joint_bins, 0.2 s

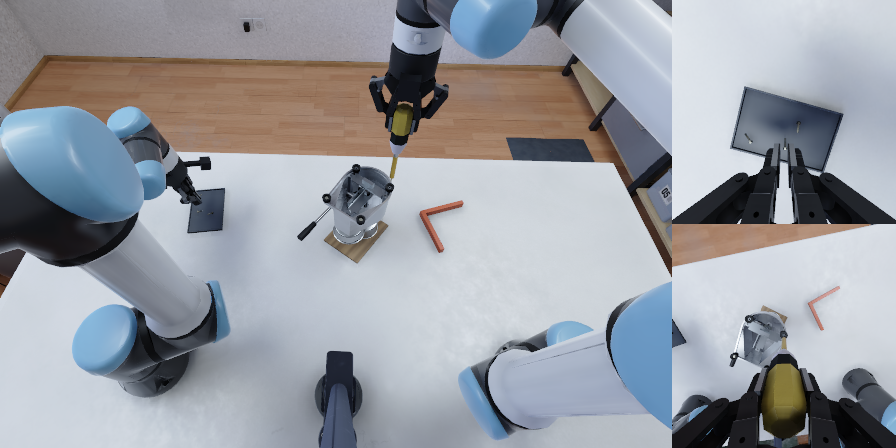R joints 25 -3 85 81 90 35, 424 -103 400, -2 -1 -100, -18 -98 1, 34. L joints -23 1 135 136 81 -89, 475 412 71, 6 -14 -99, -91 -41 0, 8. Camera -91 2 850, 53 2 -85, 3 -100 0

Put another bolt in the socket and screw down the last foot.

128 127 133 132 128 128 73 128 134 131 138 128 128 27
